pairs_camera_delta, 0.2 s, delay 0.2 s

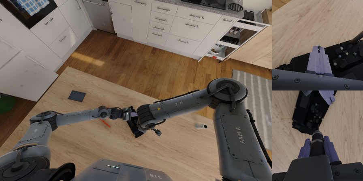R 52 238 636, 1 39 92, 41 -84 35, 30. L -2 209 782, 76 20 61, 5 93 -38, 2. Base. Head 10 68. Camera 860, 0 -38 -93

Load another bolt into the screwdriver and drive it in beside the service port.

R: position x=+1 y=+2 z=+4 rotation rx=+0.2 ry=-0.1 rz=+0.1 grip=-29 | L: position x=+0 y=+1 z=+3 rotation rx=+0.0 ry=-0.3 rz=+0.0 grip=+1 | base forward=+0 left=+0 turn_left=+0.0 | head pan=+0.2 tilt=+0.0
